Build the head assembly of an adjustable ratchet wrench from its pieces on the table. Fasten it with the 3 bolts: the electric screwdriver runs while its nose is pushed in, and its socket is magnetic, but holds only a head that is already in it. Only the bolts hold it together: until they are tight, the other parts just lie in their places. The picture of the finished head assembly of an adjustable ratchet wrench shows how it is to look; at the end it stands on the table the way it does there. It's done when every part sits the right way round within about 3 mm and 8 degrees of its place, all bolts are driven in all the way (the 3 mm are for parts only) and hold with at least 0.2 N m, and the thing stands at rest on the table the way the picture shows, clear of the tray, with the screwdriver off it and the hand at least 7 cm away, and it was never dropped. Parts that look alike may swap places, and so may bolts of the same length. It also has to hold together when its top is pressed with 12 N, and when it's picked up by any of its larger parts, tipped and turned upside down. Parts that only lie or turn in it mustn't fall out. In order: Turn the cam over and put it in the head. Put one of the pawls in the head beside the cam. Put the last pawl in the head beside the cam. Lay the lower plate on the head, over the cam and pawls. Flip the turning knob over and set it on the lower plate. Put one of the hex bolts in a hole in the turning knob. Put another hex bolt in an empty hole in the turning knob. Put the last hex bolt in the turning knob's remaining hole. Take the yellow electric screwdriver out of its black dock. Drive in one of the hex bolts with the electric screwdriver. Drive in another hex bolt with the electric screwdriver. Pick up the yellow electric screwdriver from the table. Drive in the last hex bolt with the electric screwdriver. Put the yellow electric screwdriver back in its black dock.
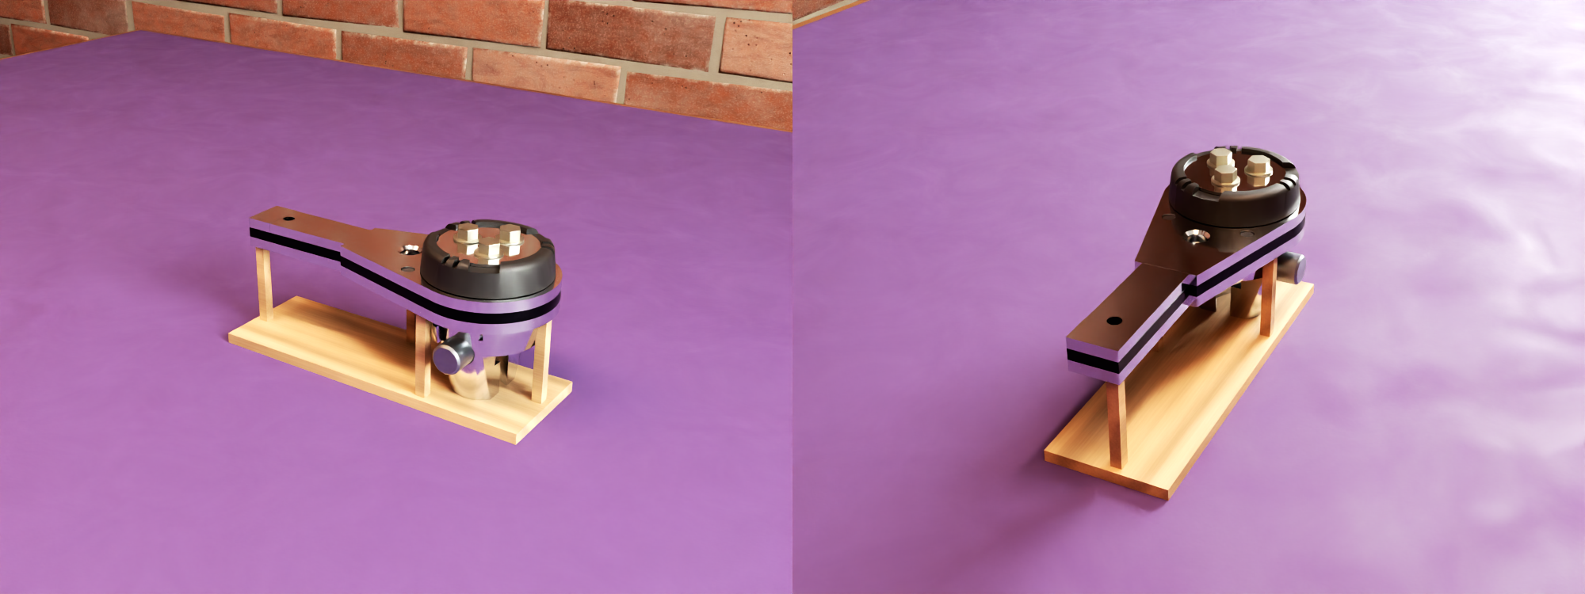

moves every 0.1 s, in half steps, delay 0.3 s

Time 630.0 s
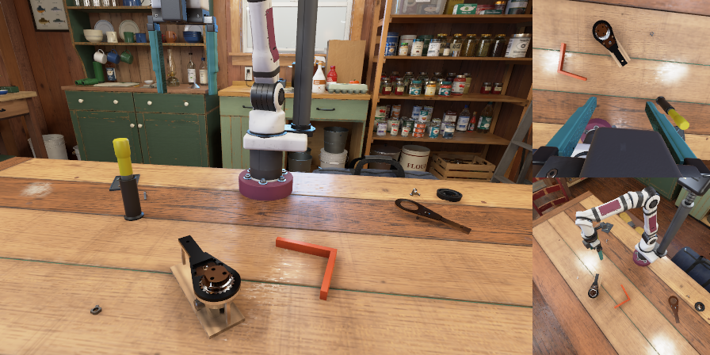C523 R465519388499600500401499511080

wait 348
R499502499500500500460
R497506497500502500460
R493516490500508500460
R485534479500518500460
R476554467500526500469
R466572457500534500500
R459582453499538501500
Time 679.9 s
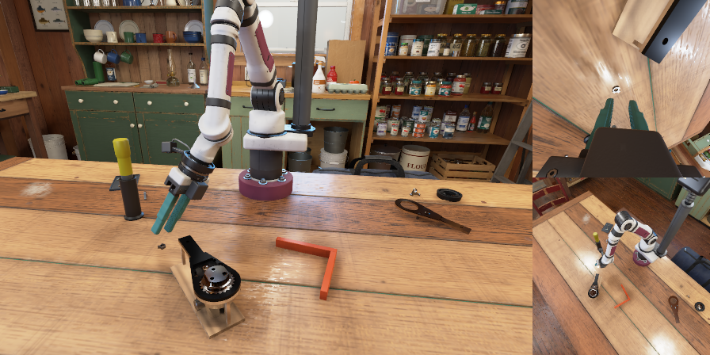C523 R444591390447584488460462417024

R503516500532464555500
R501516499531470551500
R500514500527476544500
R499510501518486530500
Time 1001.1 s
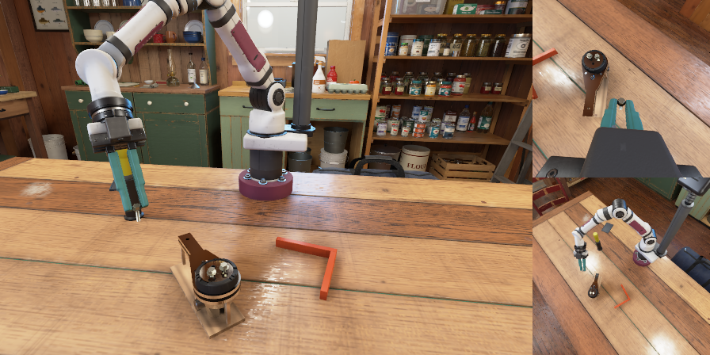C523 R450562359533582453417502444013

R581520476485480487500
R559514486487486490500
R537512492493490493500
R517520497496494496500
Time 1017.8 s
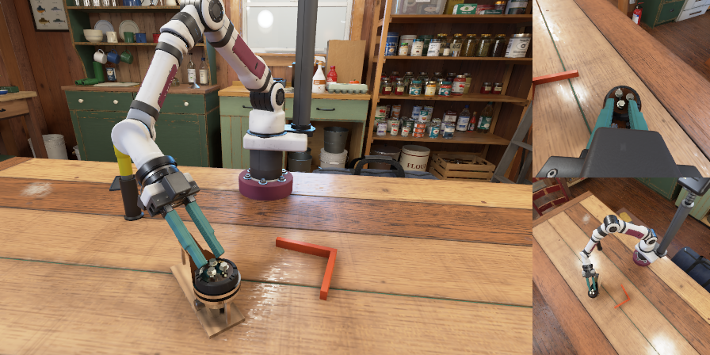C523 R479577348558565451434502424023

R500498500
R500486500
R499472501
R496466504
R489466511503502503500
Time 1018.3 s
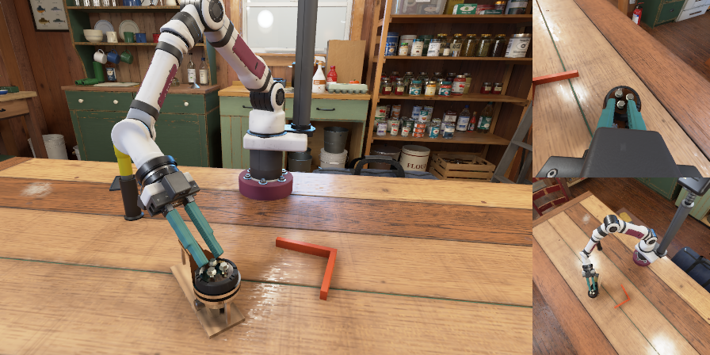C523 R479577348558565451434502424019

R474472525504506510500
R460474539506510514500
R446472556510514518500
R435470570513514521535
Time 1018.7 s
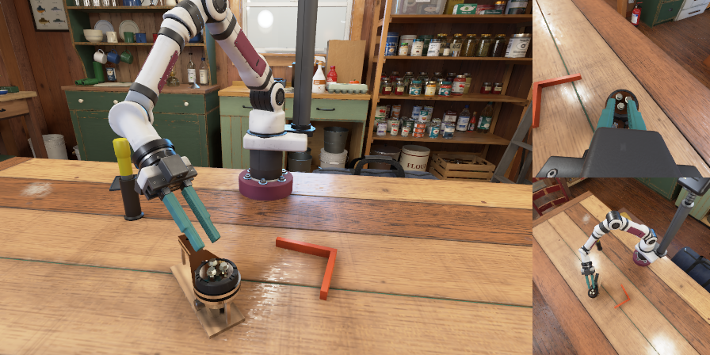C523 R477570350556567451433501426019

R429468576515514524500
R426468576518514524500
R426468576520516523500
R429470576521516521500
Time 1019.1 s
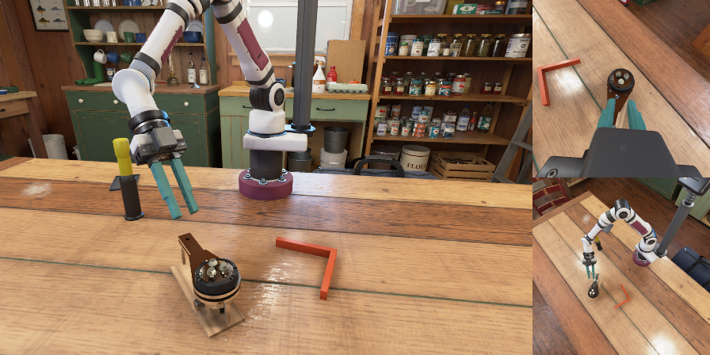C523 R465564363541577451426496433026

R430472577523514520500
R430472580523514517500
R429474582524514516500
R429474582527514516500
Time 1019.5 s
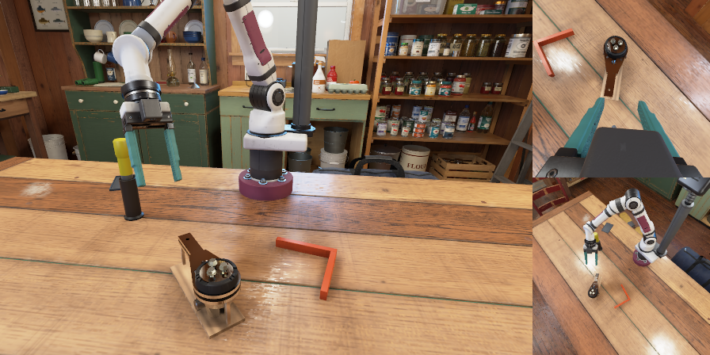C523 R450557379522588458420492441054

R430476583528514514500
R430476583528514511500
R430478583528512509500
R432480582528512509500
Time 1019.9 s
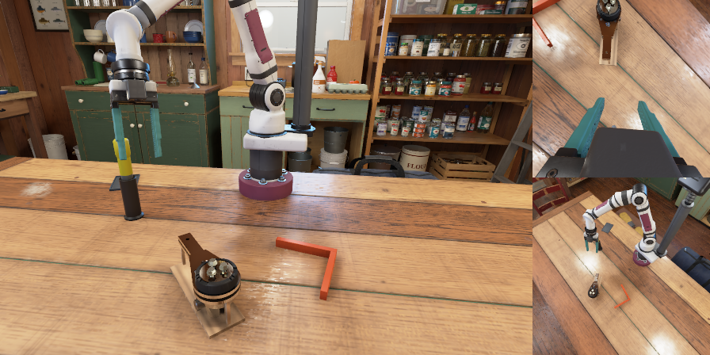C523 R437552394510595469415492447054

R439482577527512507500
R447484566524512504500
R463490548518508502500
R476498530513504501500
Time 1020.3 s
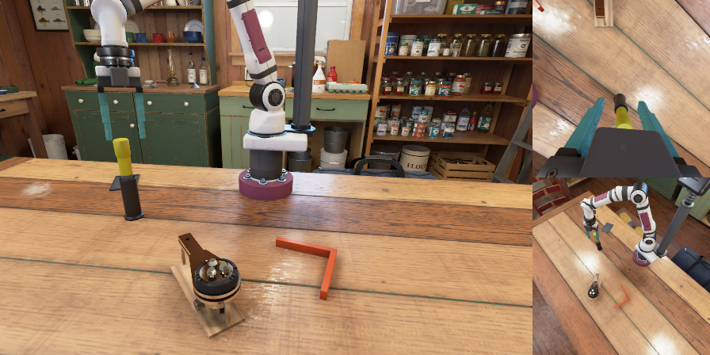C523 R421546414501599489411496455054

R489512514
R496522504
R500518500
hold
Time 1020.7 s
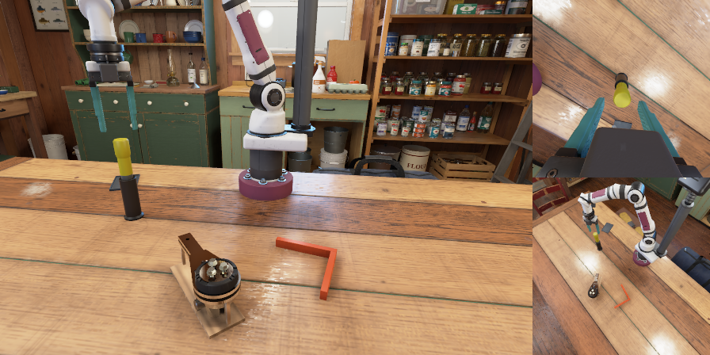C523 R414545423500600500408500460054

R500500500
hold
hold
hold
hold
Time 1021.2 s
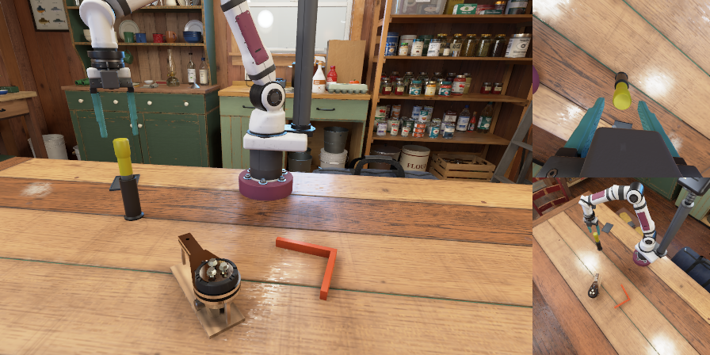C523 R414547423499600501408500460054

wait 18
R500506500
R500514500
R500528500
R500540500
R500548500499502499500
R500548500
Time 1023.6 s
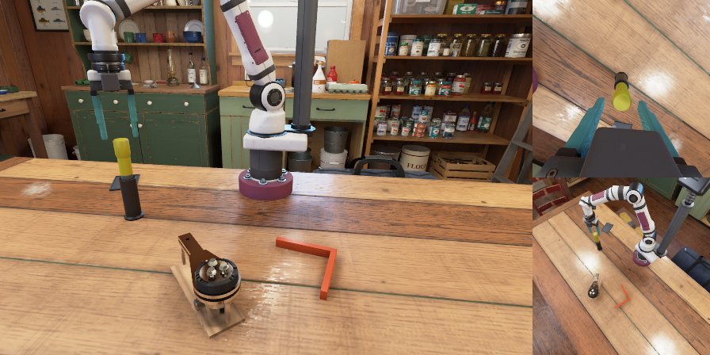C523 R414549423499600501408500460054

R499536501
R500522500
R499510499
hold
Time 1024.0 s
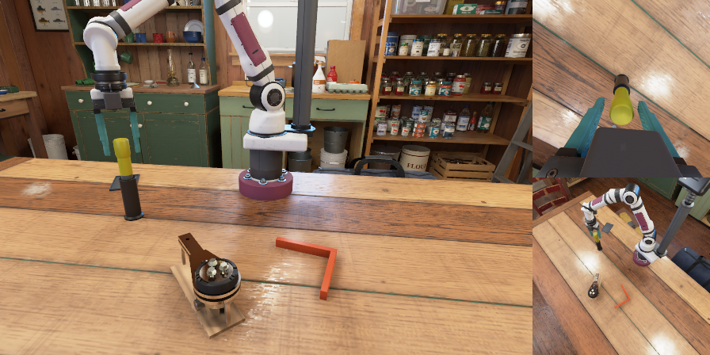C523 R414559423500600500408500460054

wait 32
R500500500500500500460
R500500500500500500460
R500500500500500500460
R500500500500500500460
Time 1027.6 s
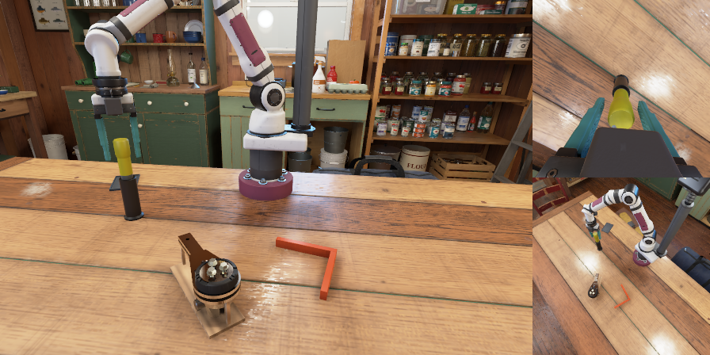C523 R414561423500600500408500460054

R500500500500500500490
R500500500500500500490
R500500500500500500490
hold
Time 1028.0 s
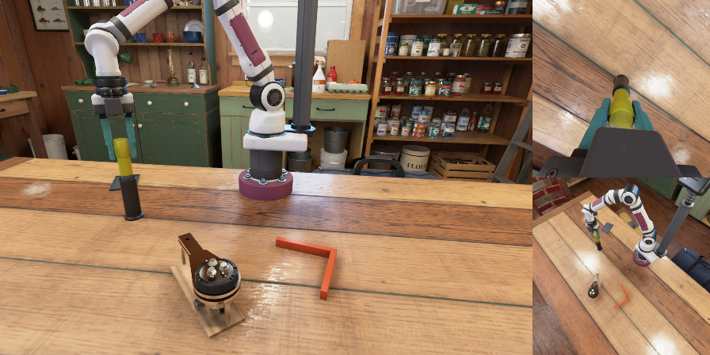C523 R414561423500600500408500460034

hold
R500496500
R500490500
R500470500
R499448501
R499434501
R499428499
R499426499
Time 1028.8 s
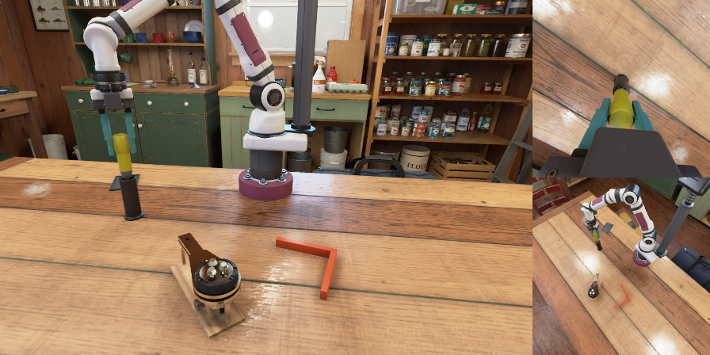C523 R414557423500600500408500460034

R500424500
R503430497500498500500
R509438489500496500500
R520456472500492500500
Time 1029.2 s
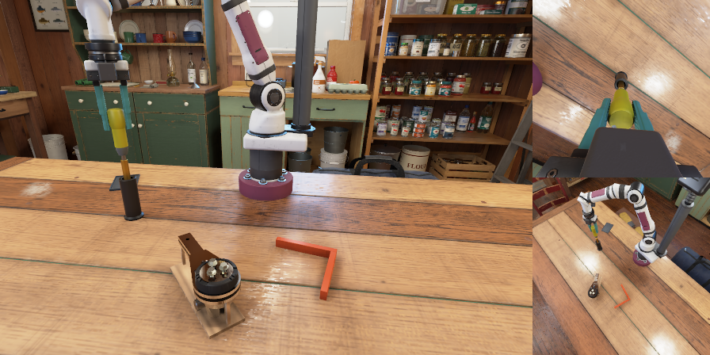C523 R414542423500600500408500461034

R536476454500488500500
R553492437500482500500
R564498425499478499500
R568502418499476499500
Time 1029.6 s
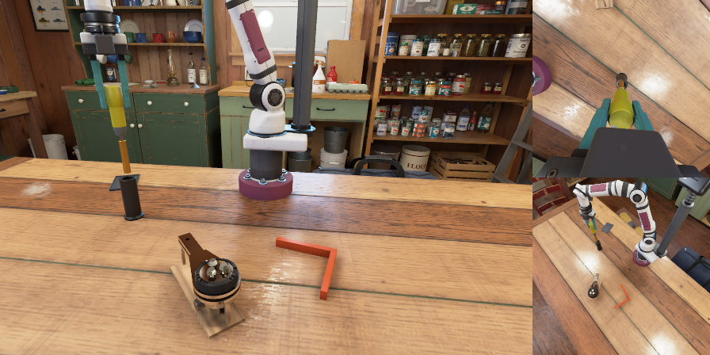C523 R416531421500600500409500458034

R570504417499476499500
R570502417499476499500
R570502417499478499500
R570502417499478499500
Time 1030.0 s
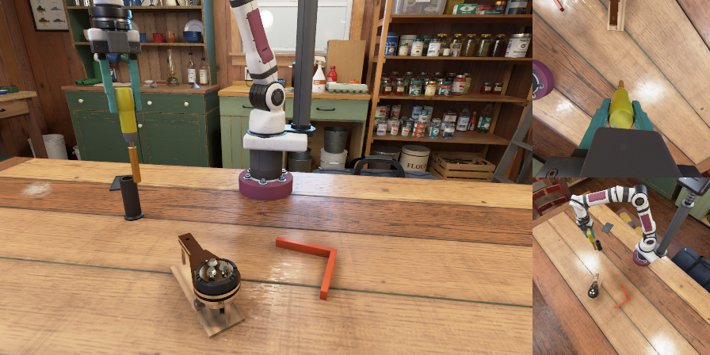C523 R429530405499600501417500445034

R571502415497476500500
R570502414497476500500
R568502415499476499500
R568502415499476499500
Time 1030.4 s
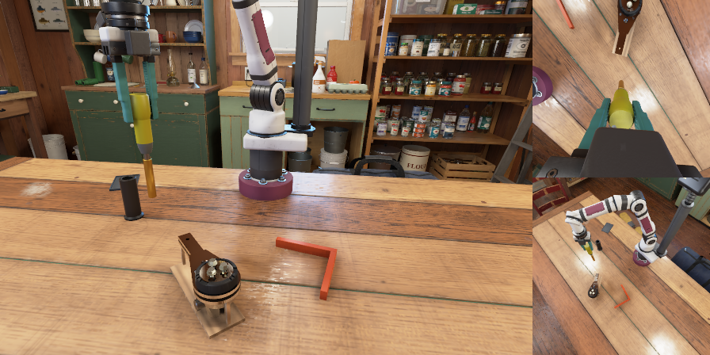C523 R443531388499600501427500432034

R568502413499476499500
R570502411497476497500
R570502414496478499500
R567504420497478500500
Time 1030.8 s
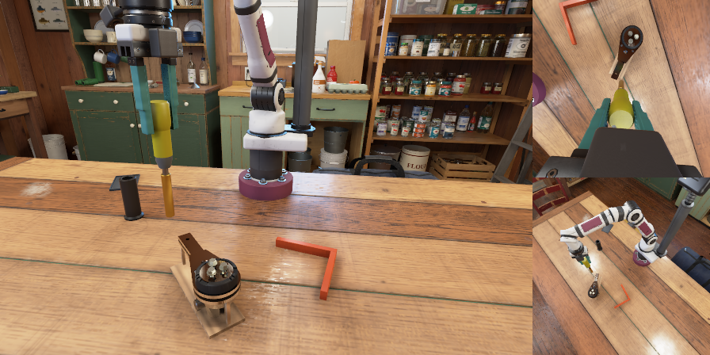C523 R460531367499600501442500418034

R560504427497480500500
R546504444499484499500
R531502461499490499500
R516510479499494499500
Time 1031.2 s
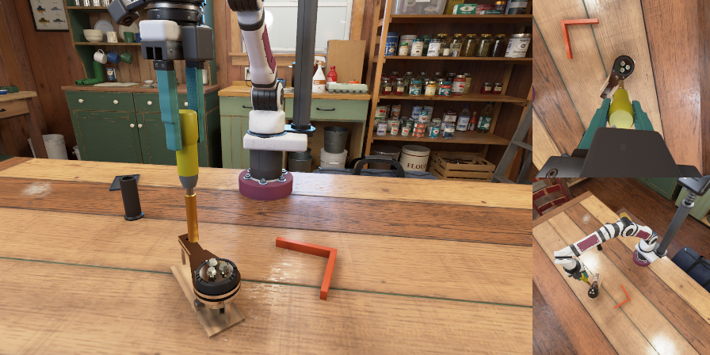C523 R472532351499600501455500411034

R506522492
R501520499
R500508500
hold
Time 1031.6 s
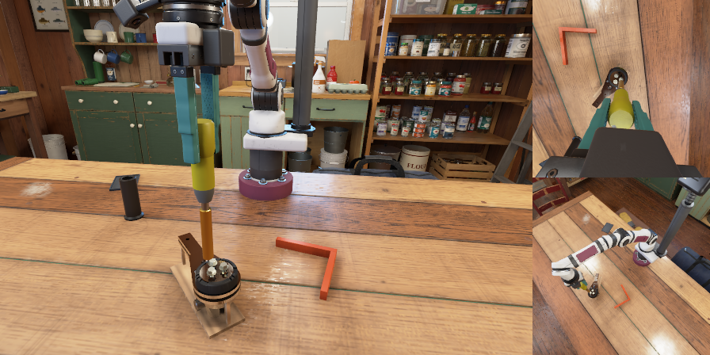C523 R480534343499600500463500407034

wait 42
R501500501
R503506503
R504510501
R504510501
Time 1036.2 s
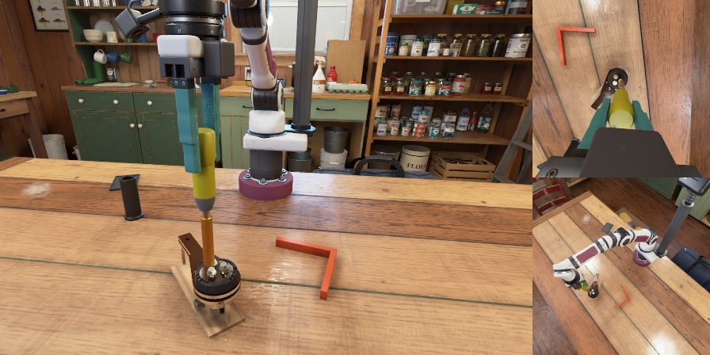C523 R480536342499600500463500407034

R501508501
R500504500499500501500
hold
hold
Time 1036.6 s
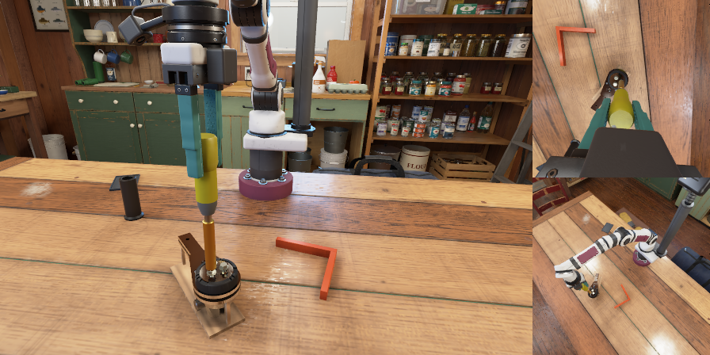C523 R480538343499600500463500407034

hold
hold
hold
hold
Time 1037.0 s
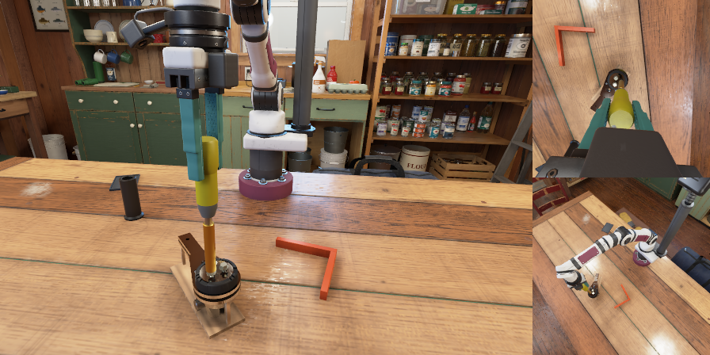C523 R480539343499600499463499407034

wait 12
R500502500
R500508500
R500510500
R500510500
R500512500
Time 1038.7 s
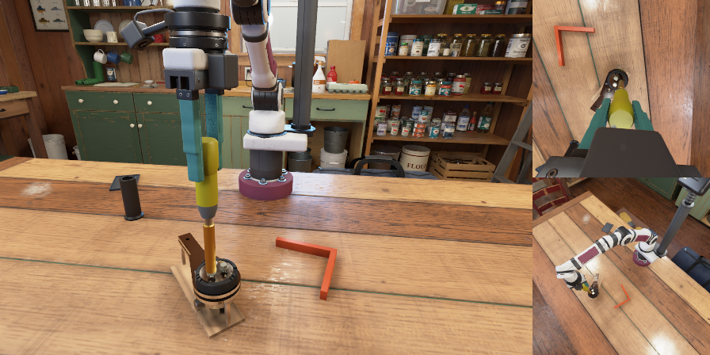C523 R481539343499600499463499407034

R500510500
hold
R499508499
hold
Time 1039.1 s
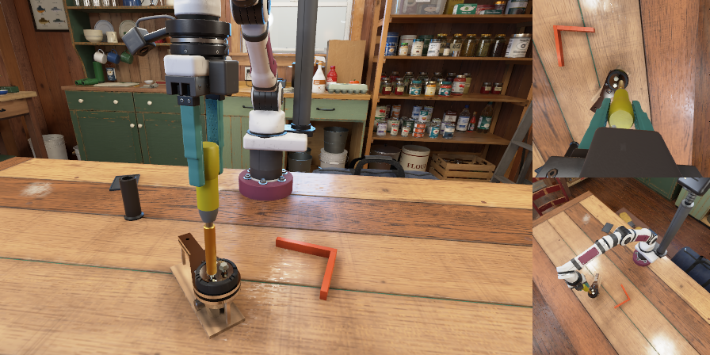C523 R481541343499600500463499407034

R499508499
R500510500
hold
hold
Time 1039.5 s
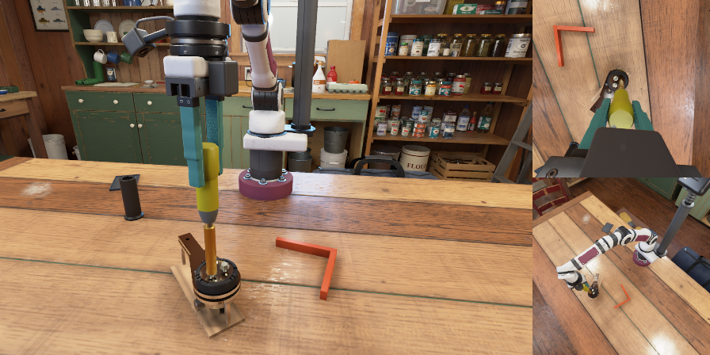C523 R481541343499600500463499407034

R499508499
R499510499
hold
hold
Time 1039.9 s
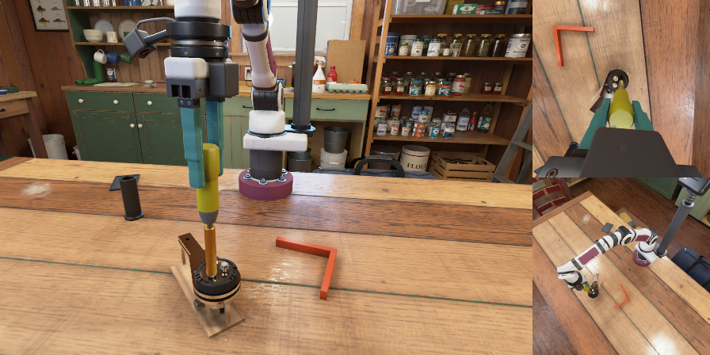C523 R481541343499600499463499407034

R500510500
hold
hold
R499510499
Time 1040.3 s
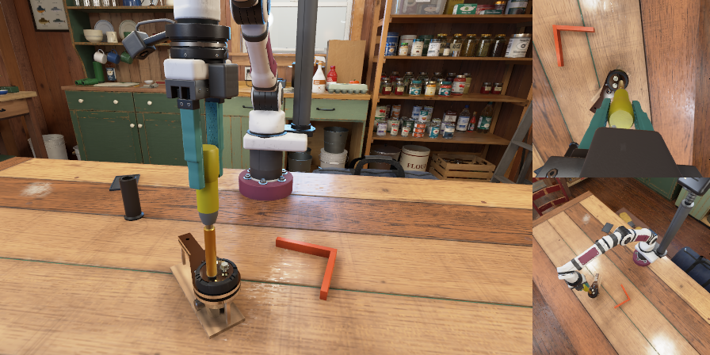C523 R481541343499600500463499407034

hold
hold
R500510500
hold
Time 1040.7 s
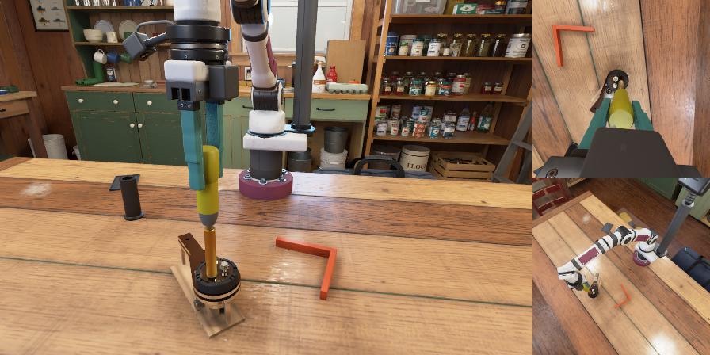C523 R481542343499600499463499407034

hold
R499510499
hold
hold
